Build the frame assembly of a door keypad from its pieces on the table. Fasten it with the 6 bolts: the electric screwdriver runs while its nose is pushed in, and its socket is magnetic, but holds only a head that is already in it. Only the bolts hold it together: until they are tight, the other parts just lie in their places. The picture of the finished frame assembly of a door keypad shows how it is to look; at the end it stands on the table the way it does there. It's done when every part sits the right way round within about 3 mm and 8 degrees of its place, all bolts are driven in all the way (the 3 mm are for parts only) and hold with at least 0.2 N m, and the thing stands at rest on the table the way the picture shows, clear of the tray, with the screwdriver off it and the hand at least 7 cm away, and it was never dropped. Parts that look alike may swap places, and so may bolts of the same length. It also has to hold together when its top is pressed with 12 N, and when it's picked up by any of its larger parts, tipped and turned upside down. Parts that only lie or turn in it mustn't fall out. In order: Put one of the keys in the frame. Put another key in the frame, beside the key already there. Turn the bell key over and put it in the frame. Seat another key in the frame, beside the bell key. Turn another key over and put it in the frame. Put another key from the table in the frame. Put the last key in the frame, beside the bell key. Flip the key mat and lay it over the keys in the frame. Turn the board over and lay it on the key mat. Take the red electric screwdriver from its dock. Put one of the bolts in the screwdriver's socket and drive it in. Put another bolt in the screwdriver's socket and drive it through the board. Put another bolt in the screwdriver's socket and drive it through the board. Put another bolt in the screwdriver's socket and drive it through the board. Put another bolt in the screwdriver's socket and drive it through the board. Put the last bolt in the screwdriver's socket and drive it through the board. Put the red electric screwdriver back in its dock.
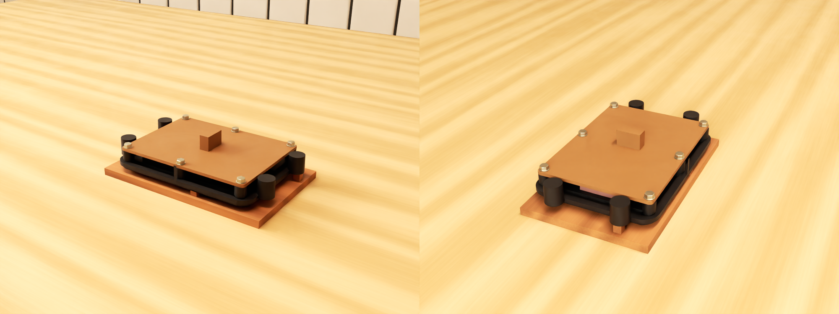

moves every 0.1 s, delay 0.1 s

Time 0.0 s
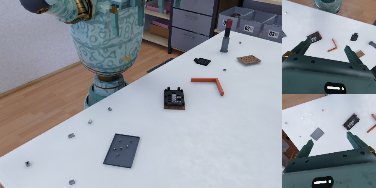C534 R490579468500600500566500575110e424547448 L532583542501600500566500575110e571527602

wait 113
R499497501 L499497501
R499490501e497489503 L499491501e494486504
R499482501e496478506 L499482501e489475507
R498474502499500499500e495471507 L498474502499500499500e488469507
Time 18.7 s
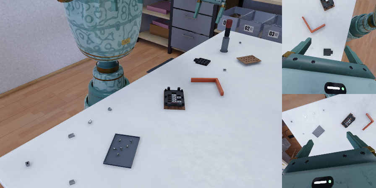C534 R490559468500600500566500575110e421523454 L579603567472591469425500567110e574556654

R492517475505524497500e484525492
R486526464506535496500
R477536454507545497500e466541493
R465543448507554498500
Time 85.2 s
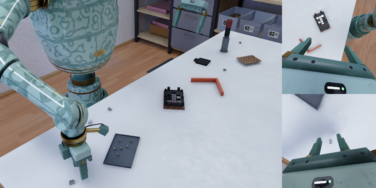C534 R454662387500600500555500417049e398572416 L550603535472591469425500566110e545558621

R496502498500503500500
R491504495500505500500
R487508492500507500500
R485511491500509500500
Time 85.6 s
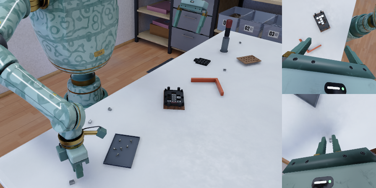C534 R452663385500600500551500414019e398572416 L550603535472591469425500566110e545558621

R488511492500507500500
R492510494500505500500
R497507497
R499505499
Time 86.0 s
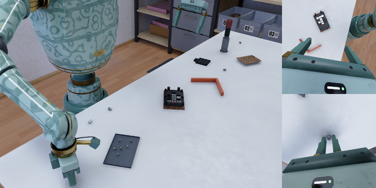C534 R447668382500600500542500409019e397575417 L550603535472591469425500566110e545558621

hold
hold
hold
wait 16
R499500500500500499493
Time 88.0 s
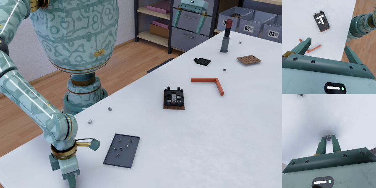C534 R447669382500600500542500409019e397576417 L550603535472591469425500566110e545558621

hold
R500500500500500500497
hold
R500499501500500500497
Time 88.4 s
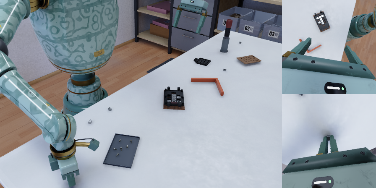C534 R447669382501600500542500409009e397576417 L550603535472591469425500566110e545558621

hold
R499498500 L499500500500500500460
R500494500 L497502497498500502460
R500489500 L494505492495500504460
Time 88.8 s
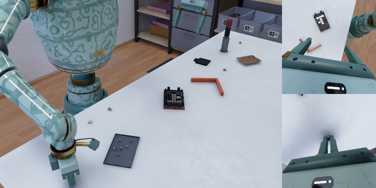C534 R447669382500600500542500409009e397576417 L550603535472591469425500566110e545558621

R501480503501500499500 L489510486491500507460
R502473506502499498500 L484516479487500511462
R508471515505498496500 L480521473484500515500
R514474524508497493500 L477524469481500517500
